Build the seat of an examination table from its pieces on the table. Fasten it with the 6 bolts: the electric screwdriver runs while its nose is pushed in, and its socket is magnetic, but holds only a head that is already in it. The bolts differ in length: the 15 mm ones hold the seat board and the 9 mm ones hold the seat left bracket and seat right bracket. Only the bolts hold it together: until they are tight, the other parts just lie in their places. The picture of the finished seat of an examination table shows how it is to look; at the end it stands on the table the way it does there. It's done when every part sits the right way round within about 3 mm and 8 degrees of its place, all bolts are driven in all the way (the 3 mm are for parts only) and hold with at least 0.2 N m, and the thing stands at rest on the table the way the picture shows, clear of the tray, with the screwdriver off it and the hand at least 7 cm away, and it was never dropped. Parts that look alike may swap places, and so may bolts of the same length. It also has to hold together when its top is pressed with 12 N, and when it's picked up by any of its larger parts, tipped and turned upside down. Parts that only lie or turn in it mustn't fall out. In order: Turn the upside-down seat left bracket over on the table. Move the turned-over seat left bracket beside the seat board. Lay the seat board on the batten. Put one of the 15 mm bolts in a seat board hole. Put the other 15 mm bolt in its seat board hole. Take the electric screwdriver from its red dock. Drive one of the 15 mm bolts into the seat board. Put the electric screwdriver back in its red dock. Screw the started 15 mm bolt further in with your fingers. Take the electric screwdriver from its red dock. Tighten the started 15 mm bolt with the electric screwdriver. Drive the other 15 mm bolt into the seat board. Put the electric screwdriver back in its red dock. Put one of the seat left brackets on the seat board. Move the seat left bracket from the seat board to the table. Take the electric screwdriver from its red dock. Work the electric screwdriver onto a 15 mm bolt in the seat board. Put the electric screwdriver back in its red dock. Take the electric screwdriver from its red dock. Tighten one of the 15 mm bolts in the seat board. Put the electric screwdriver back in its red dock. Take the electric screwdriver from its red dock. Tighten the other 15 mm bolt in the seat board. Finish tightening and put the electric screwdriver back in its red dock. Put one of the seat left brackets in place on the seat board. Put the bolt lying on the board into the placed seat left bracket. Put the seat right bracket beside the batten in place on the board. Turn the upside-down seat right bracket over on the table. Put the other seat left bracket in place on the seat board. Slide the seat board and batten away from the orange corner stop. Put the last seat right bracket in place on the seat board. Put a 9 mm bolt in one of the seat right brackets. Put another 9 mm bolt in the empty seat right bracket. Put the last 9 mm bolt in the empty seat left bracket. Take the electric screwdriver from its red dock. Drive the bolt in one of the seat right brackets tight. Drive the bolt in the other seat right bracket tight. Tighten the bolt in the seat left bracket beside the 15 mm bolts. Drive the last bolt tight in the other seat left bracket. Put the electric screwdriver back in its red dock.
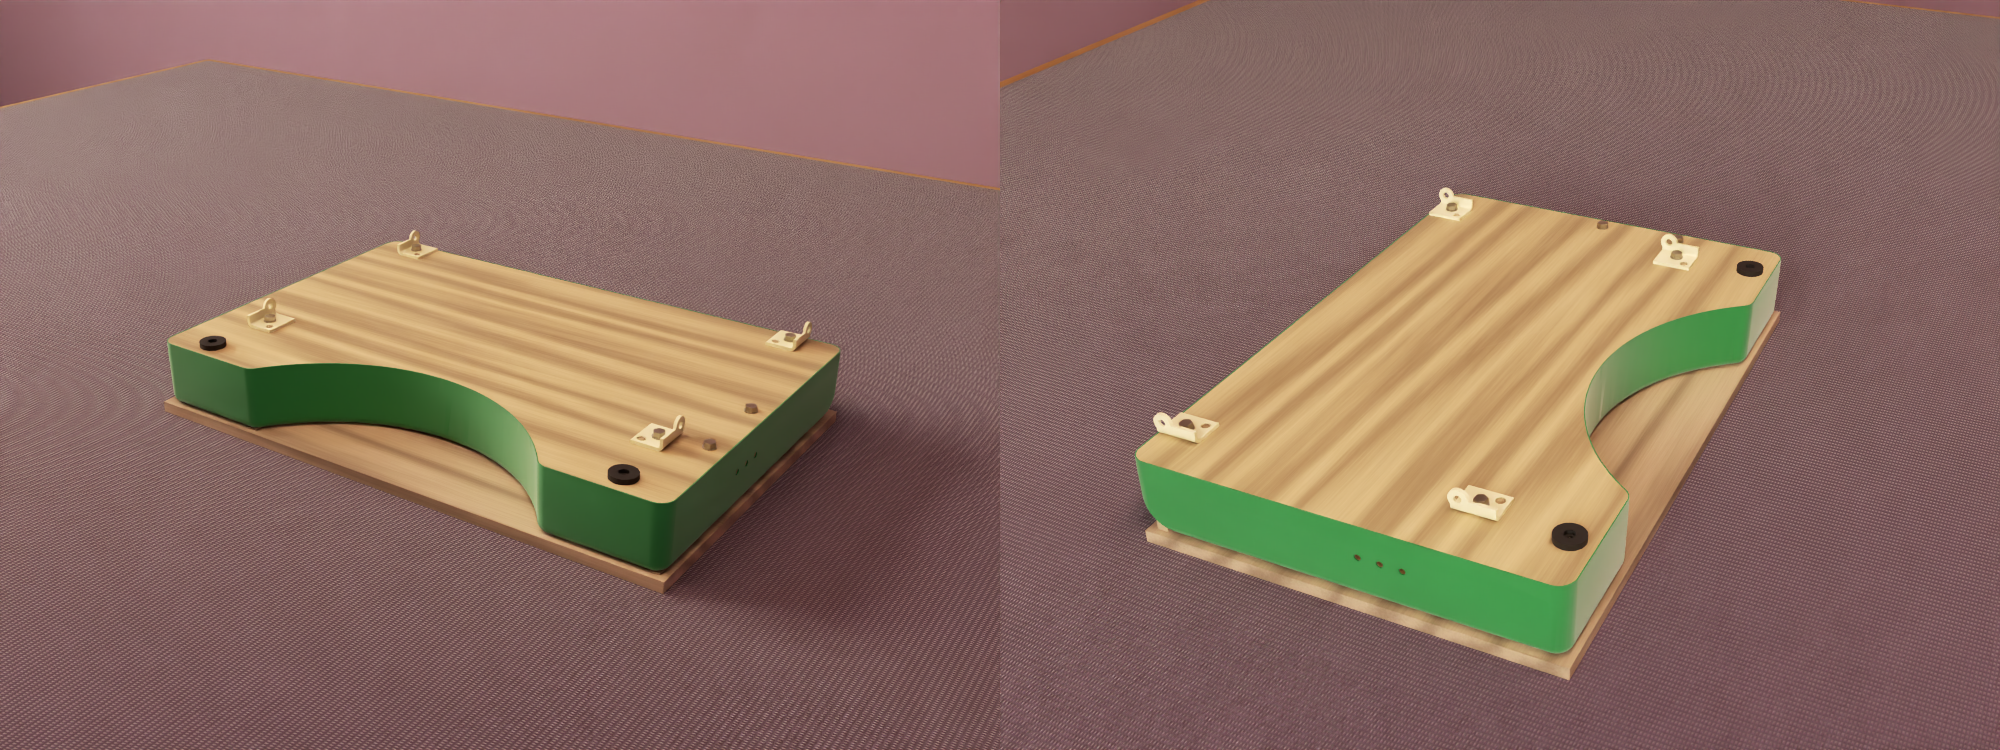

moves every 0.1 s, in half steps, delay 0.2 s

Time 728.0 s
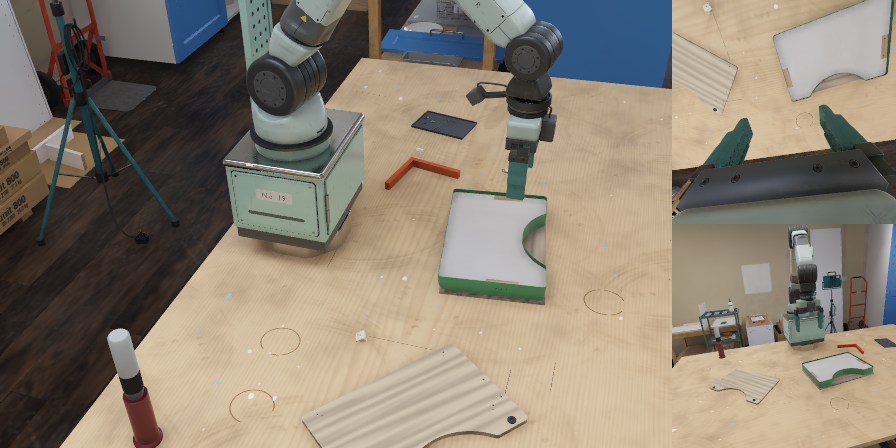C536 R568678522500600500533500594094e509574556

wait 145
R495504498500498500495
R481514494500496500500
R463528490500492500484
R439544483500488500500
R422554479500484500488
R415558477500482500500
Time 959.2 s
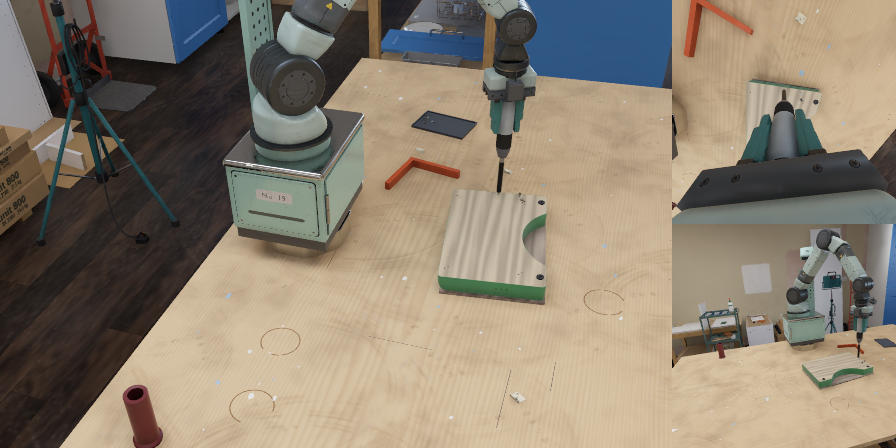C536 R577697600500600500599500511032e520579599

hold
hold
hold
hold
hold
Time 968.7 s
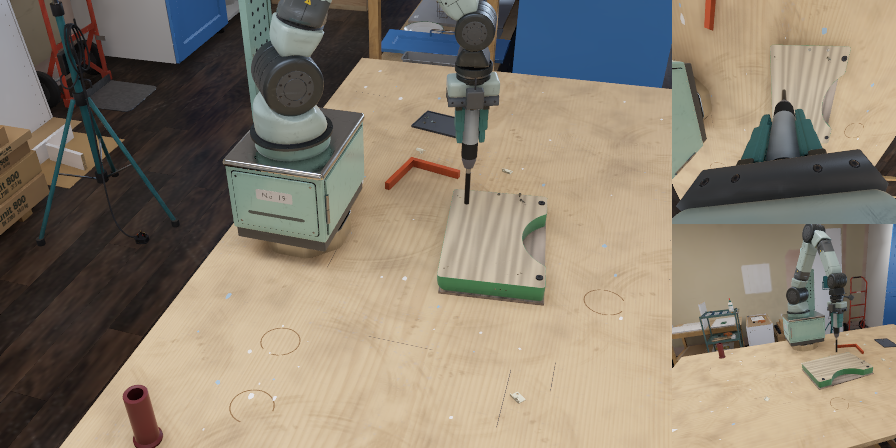C536 R551690575501600500600499495032e501567586

R430492415500516500500
R435492411500516500500
R438490407498516501500
R443488404499516503500
R441488400499516503500
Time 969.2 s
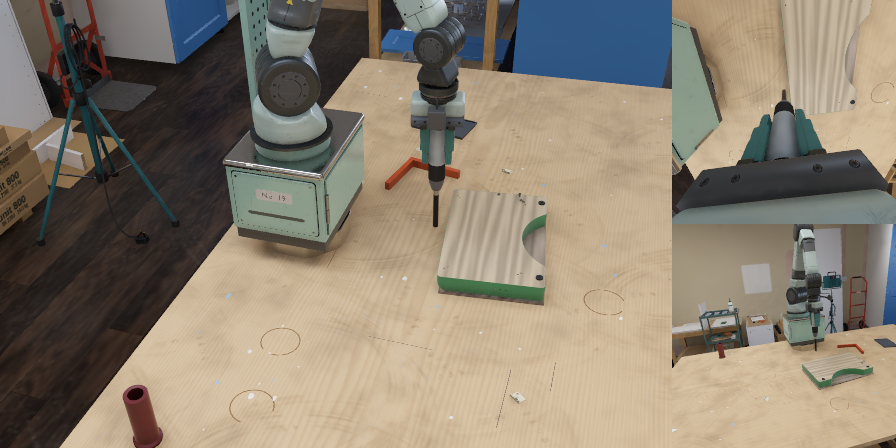C536 R534688553501600500598499480032e490564577

R436490402500514500500
R430492408500514500500
R421492415498514501500
R417490421498514501500
R412490431498514501500
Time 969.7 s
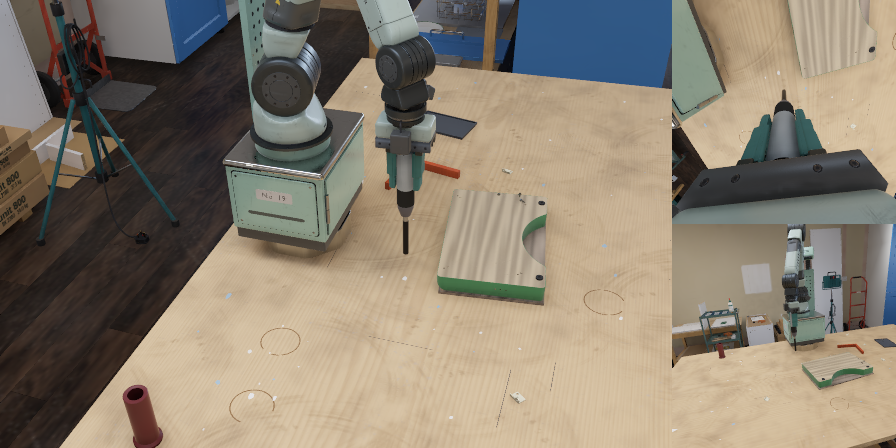C536 R516685529501600500595499468032e486563570

R410490436501514502500
R405490440501514502500
R402490443500516500500
R402490450498516501500
R400490450499516503500
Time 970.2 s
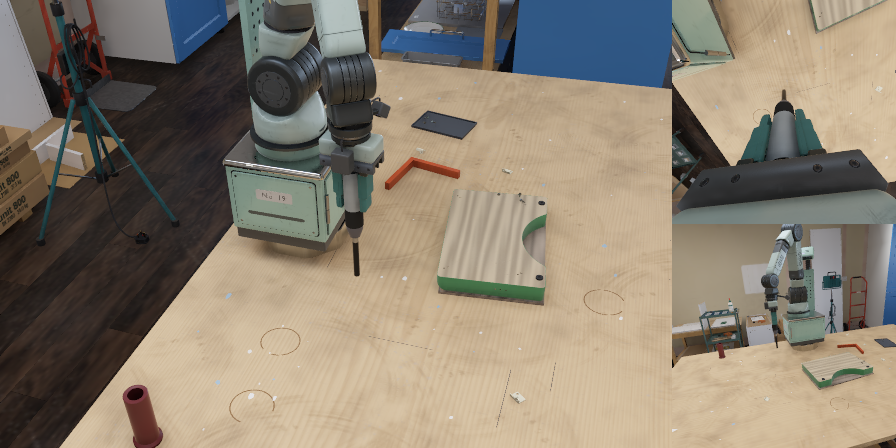C536 R492683513501600500590499456032e481563566

R400488444499516503500
R400486438500516500500
R404488432500516500500
R409490428501516502500
R417490427499516503500
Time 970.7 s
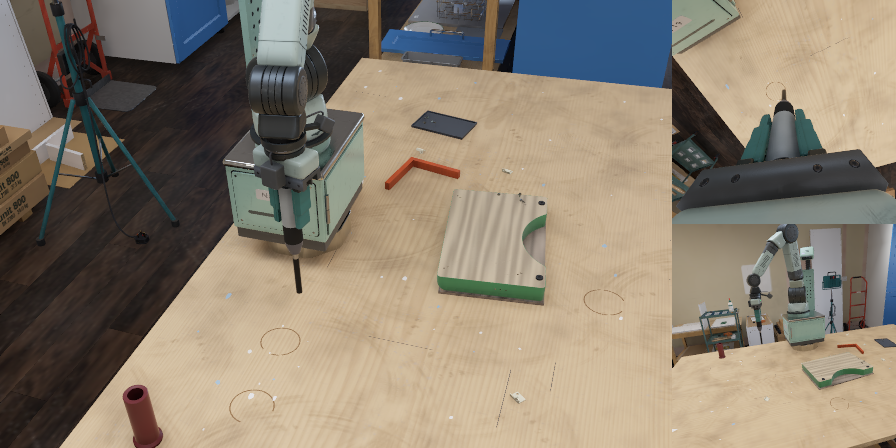C536 R467680499501600500582499443032e481565556

R418488425498516501500
R418490425500514500500
R415490422500516500500
R418490423498516501500
R418488423498516501500
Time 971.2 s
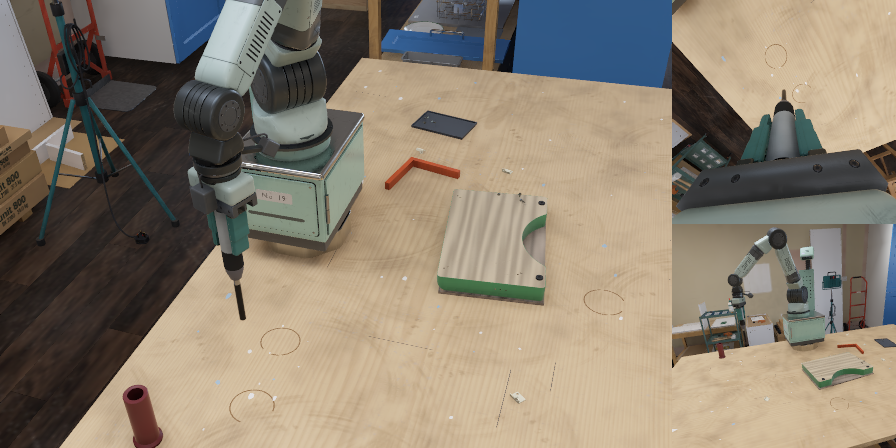C536 R445678480501600500573500432032e482573536

R418488423500514500500
R420490424501514502500
R418490423499516503500
R420492424498516501500
R427504430498514501500
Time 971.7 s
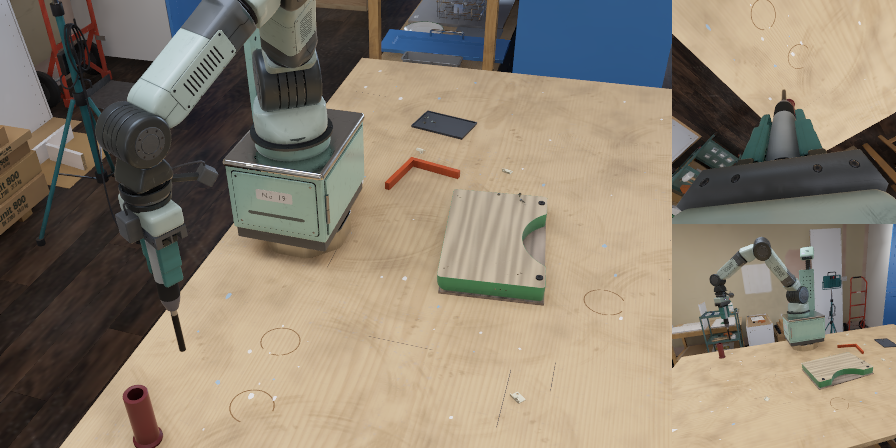C536 R424676460500600500564500423032e473585517

R441518440498512501500
R465528461
R483530483
R499520496500500500500
R500508500
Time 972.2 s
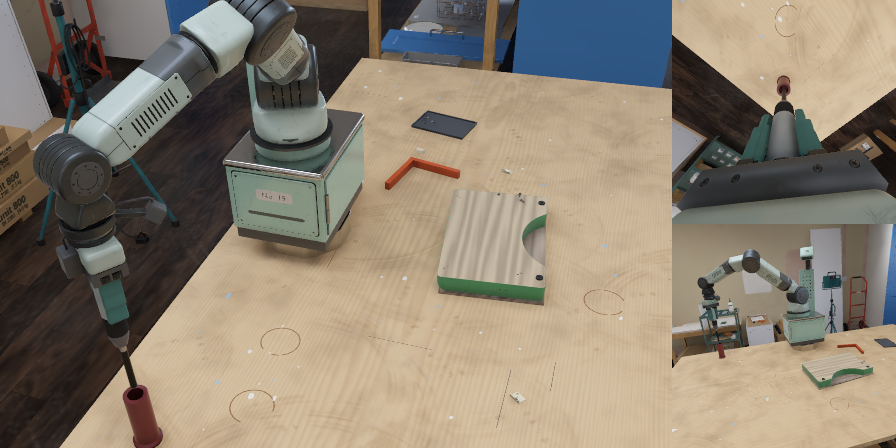C536 R411680448500600499557500418032e463597506

hold
hold
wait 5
R500510500
R499526503
R499544503e504520486
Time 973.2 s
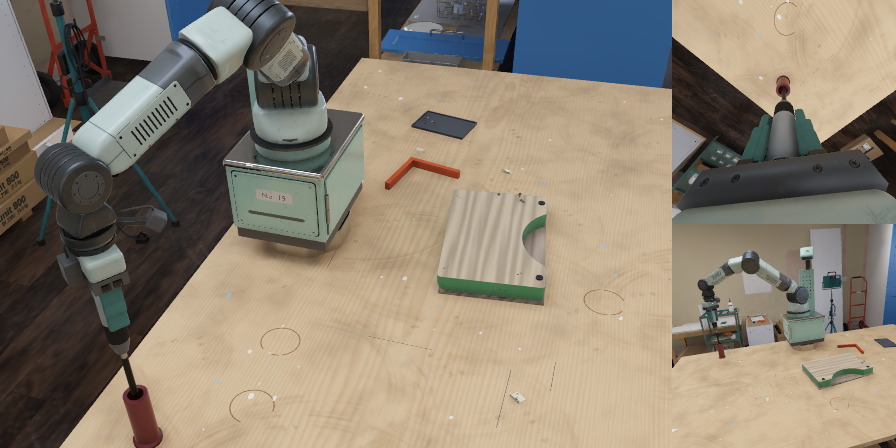C536 R411682448500600500557500418032e463598506

R496550499
R499554498
R501554502
R501552502
R499552503
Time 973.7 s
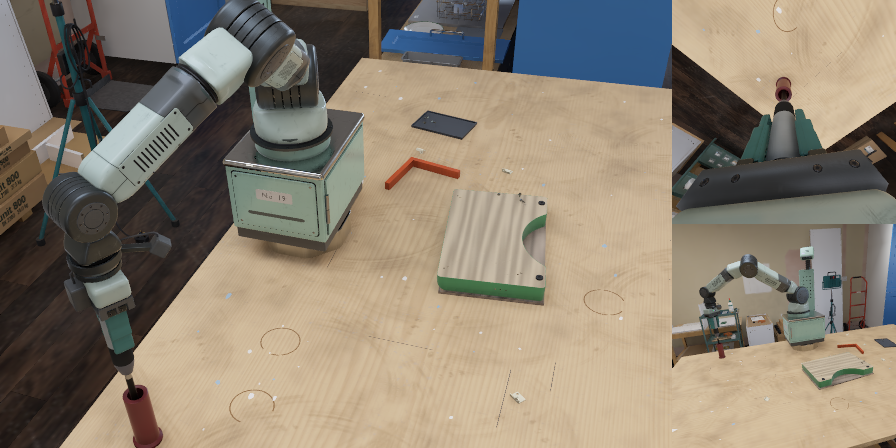C536 R411695448500600500557500418032e463604502

R498546501
R501536502
R500518500
R500506500
hold
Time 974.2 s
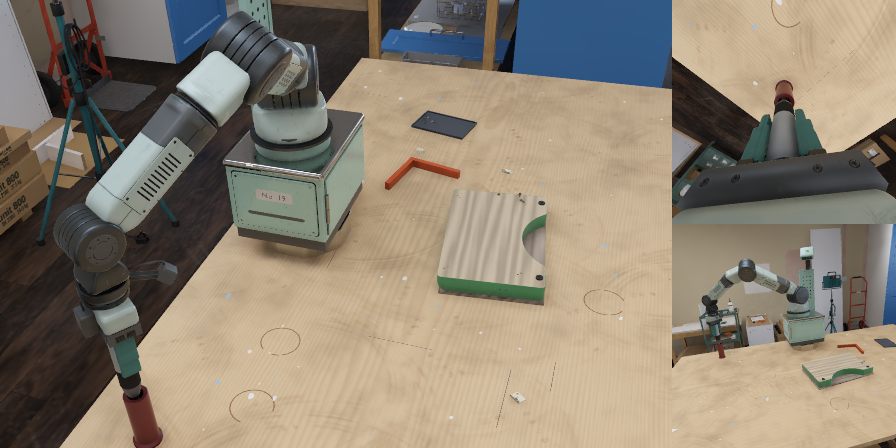C536 R411706448500600500557500418032e462608499

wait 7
R500502500
R500504500
R502506499
R502506499
R500508500
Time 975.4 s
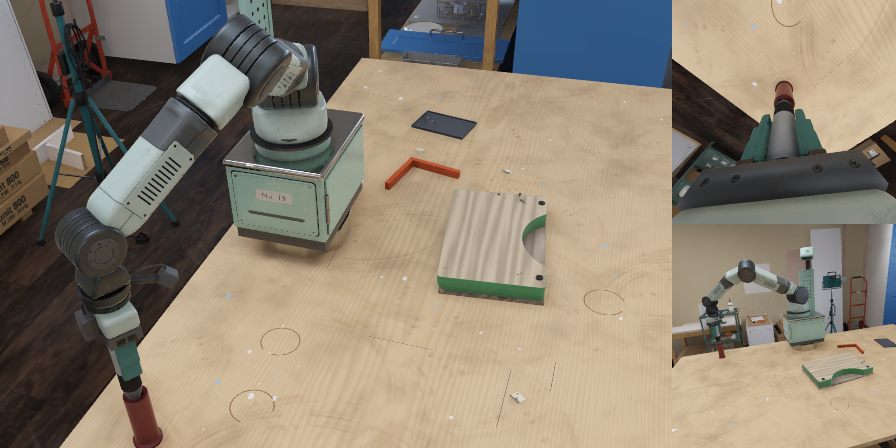C536 R411707448500600500557500418032e462609499

R500508500
R500498500500500500500
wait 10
R498500501498500501520
hold
hold
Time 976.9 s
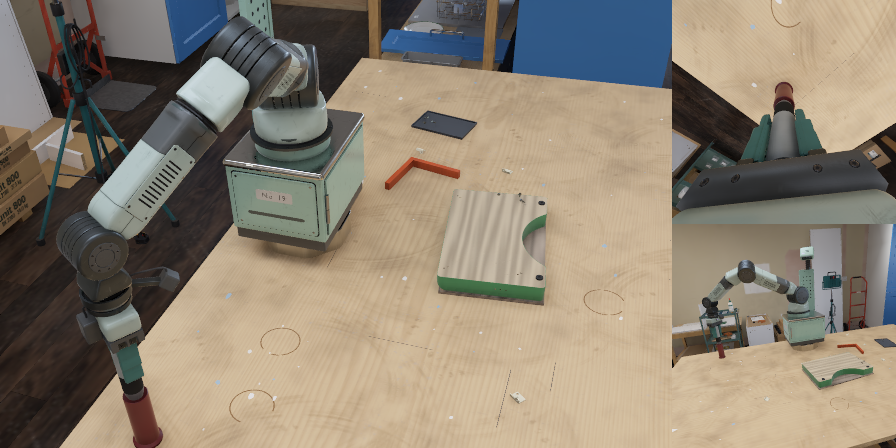C536 R411708448500600500557500418032e462609499

hold
R502492499
R502476499
R500450500500500500505
R499424503
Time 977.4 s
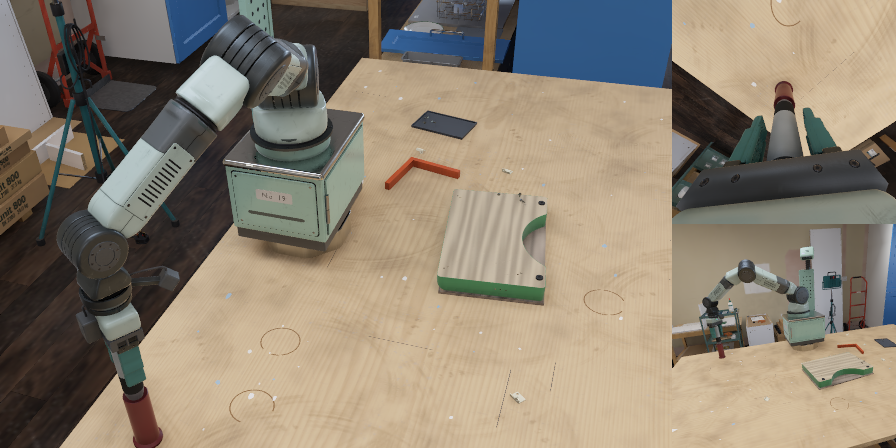C536 R411707448500600499557499418052e462608499

R499412503
R501420504
R501436502502502499503
R500456500
R499472498
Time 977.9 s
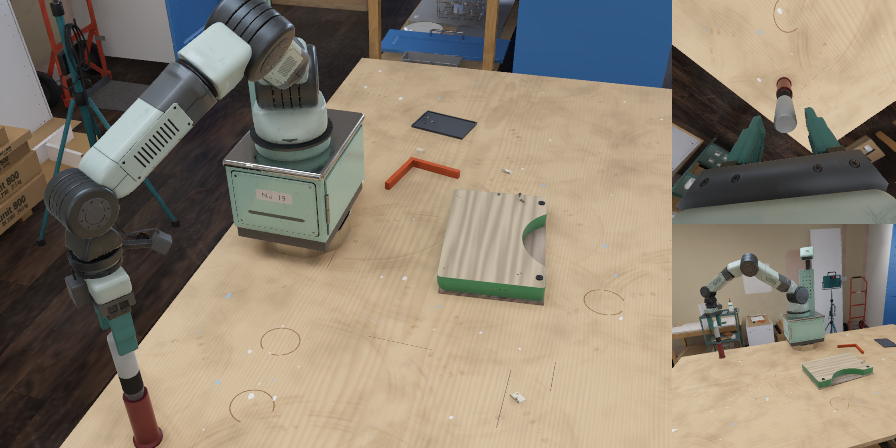C536 R411688449500600499557499418060e463599505

R500488500
hold
hold
hold
hold
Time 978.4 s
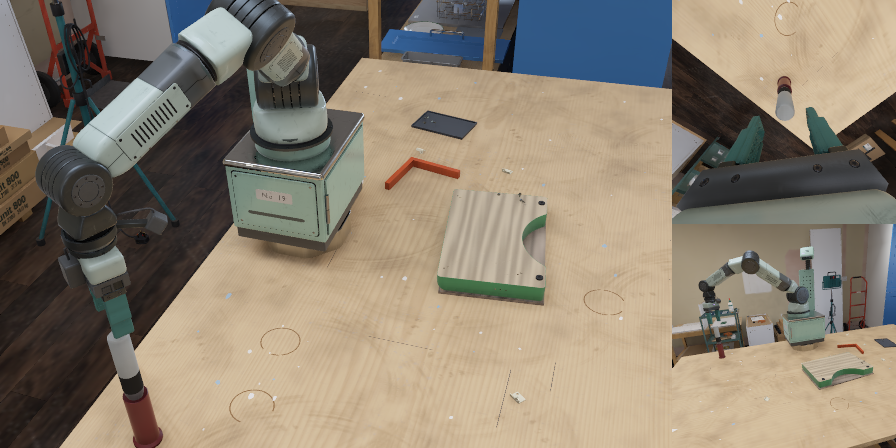C536 R411683449500600500556500417060e463598506

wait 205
R506502506500494500503
R521504518500484500500
R540508535500470500497
R562514557500454500500
R578518570500444500492
R583518573500438500500
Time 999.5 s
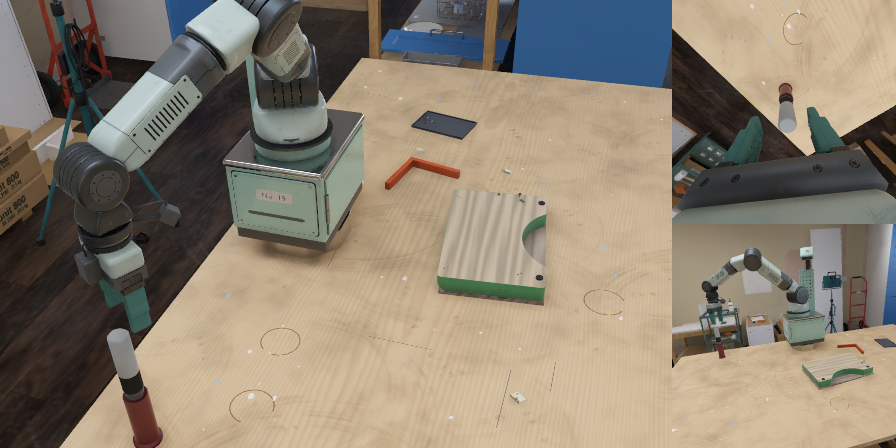C536 R419685456500600500572500430057e468591511

R585518574500436500500
R582518577500438500500
R583518579500438500496
R582520577500436500500
R583522575501436502500
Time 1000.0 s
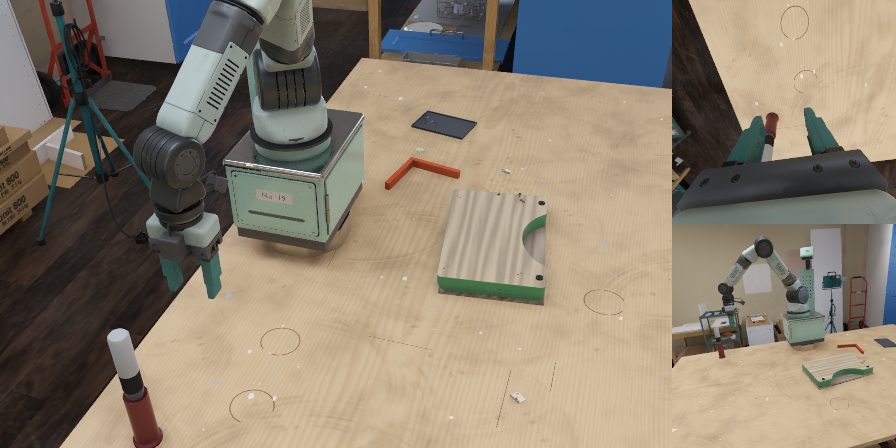C536 R440690475500600499598500479051e474578527

R582522575503438501500
R584522576502438499495
R586522576502436499500
R590522570500436500500
R596520562500434500500
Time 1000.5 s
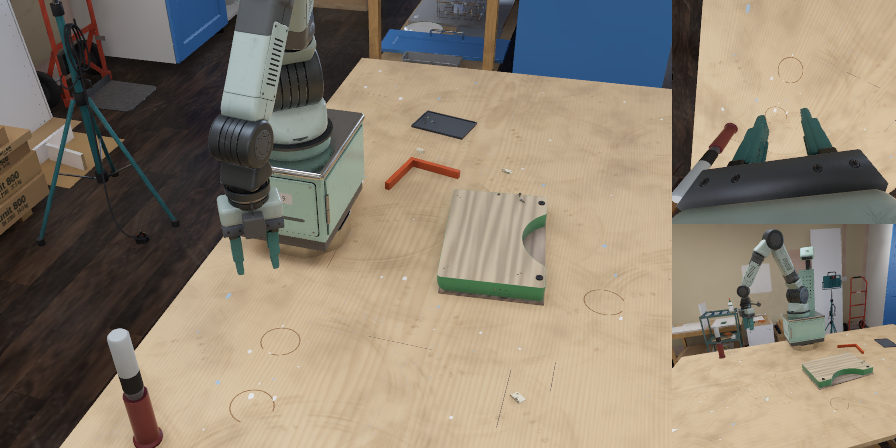C536 R462696494500600500594500535046e477571539

R602520555502434499496
R608520547502434499500
R609520540499436498500
R608520541499438498500
R604516544502442499496
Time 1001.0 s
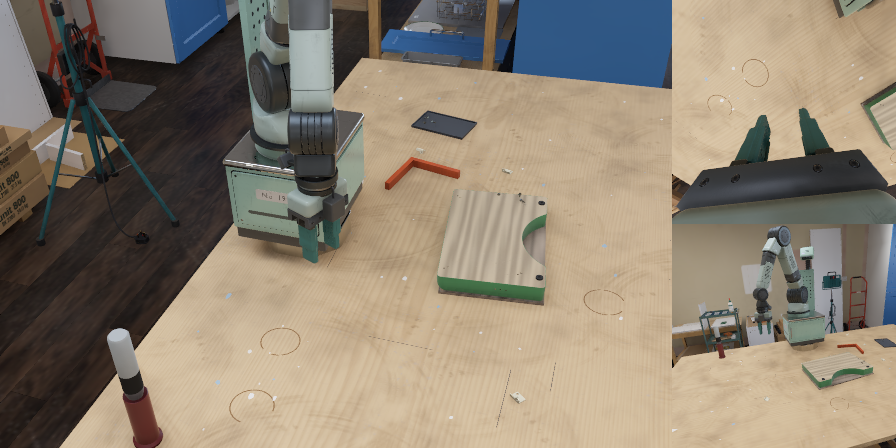C536 R488701508500600499558501581042e485569544

R600514554502442499500
R596514562500444500500
R592516567499448498500
R592518574499448498497
R583518579502450499500
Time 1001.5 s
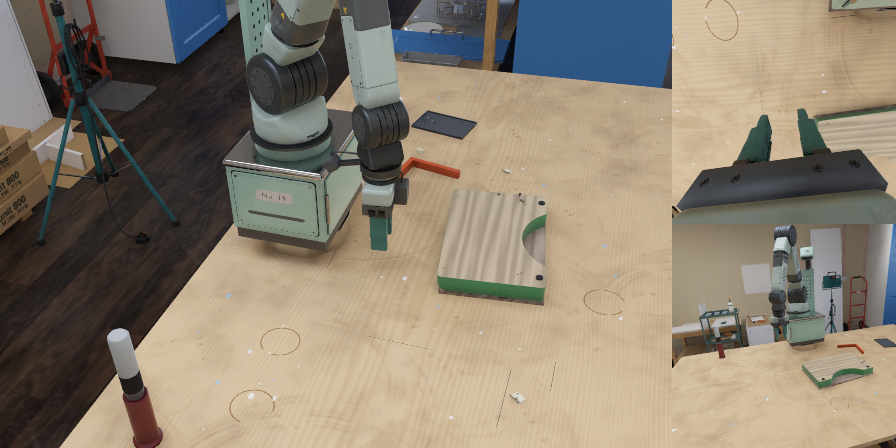C536 R514705522500600499511501599038e497571549

R577518587502448499500
R566516591500446500500
R557518596500442500496
R556520599500442500500
R557520601501442497500
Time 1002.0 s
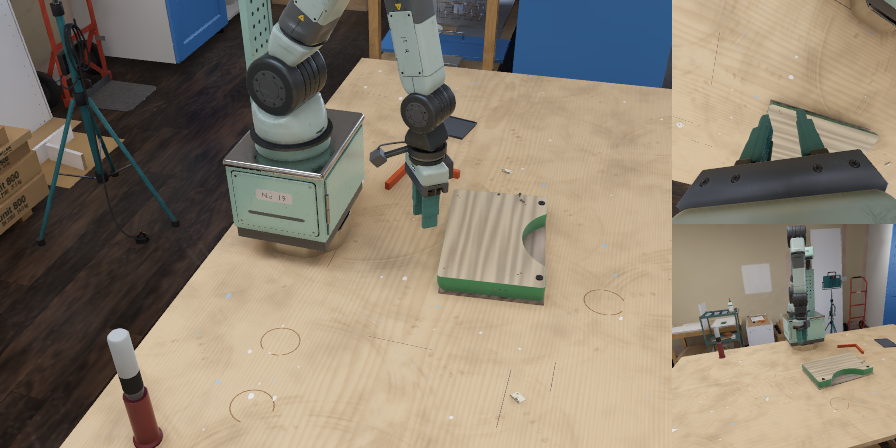C536 R533710544500600499463500593031e510574558

R557520601501438497500e546518558
R560518598502436499500
R563518594500434500500
R569520592500432500503
R569520588500430500500
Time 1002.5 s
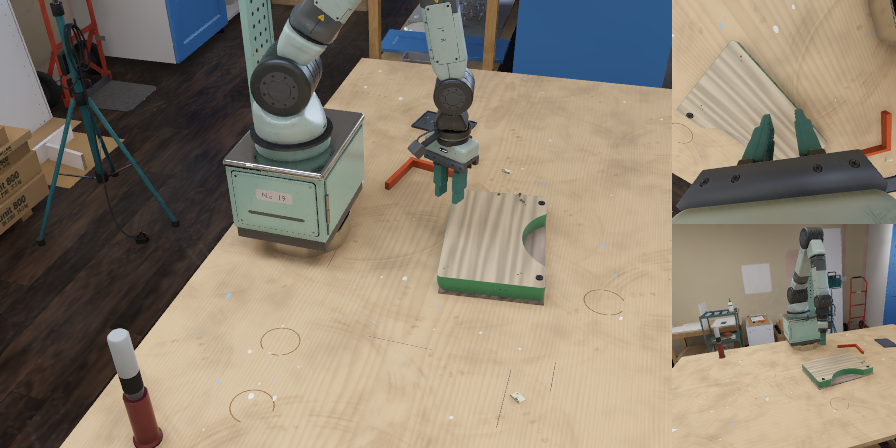C536 R548715570500600500420500560031e522579572

R572520583502432499496
R578522583502434499500
R583522579500438500500
R577520568500444500500
R560518551501456497500
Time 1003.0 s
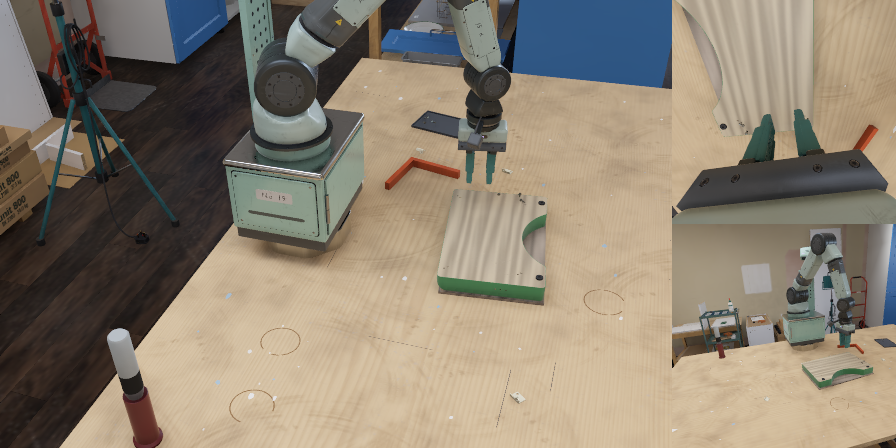C536 R567721592500600500400500504029e533588582

R539524533501472497500
R516524516500488500500
R504516505
hold
hold
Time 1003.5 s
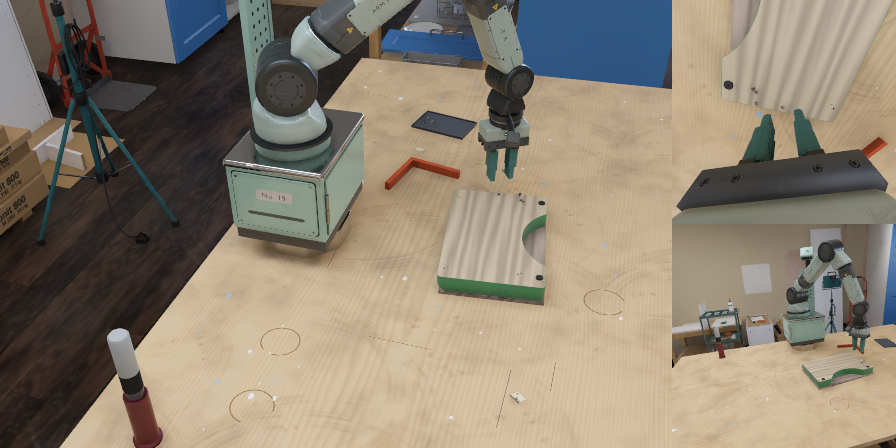C536 R576726599500600500402500481029e540596584

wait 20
R500500500500500500484
R502514499
R502532499
R500542500
R500540500
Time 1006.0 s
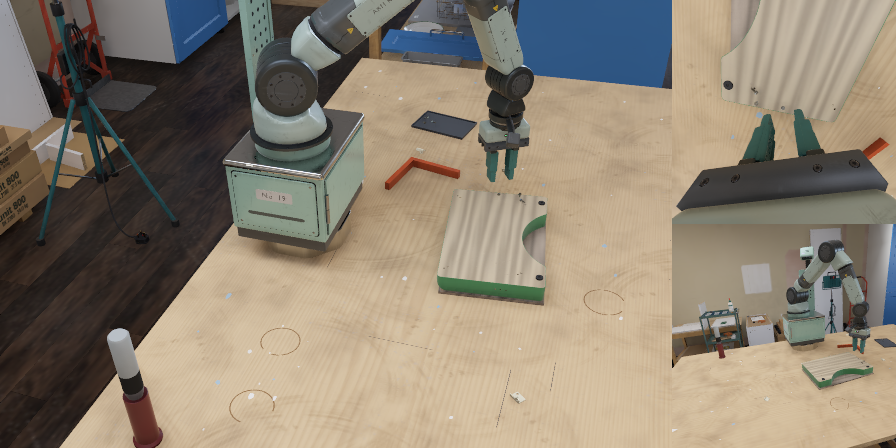C536 R576728599500600500402500482023e541598584

R500532500
R502522499
R502512499
R502508499
R500506500
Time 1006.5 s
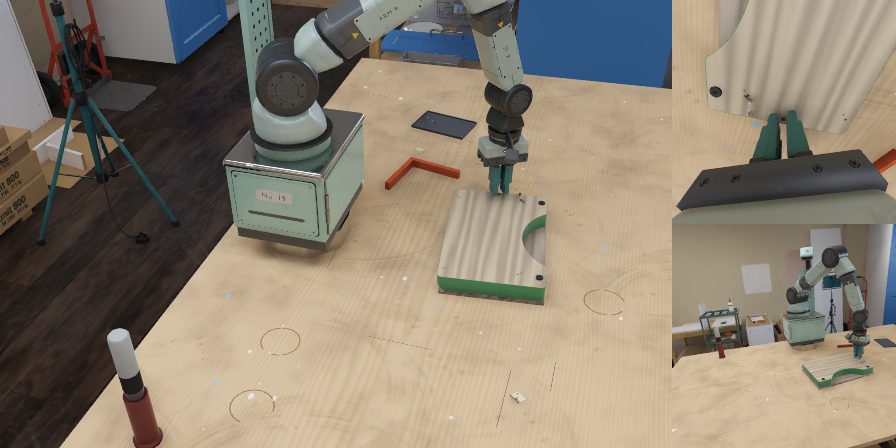C536 R577736599500600500402500482013e545603586

R501504502
R501504502
R501504502
hold
hold
